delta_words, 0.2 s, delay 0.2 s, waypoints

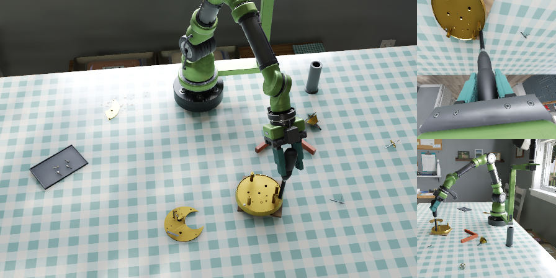R 205 1030 781, 19 83 -52, 92 3 39, 39. Camera 1974, 0 76 65, 100 0 0

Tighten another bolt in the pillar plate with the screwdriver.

R down 4 tipaway 0 close 39
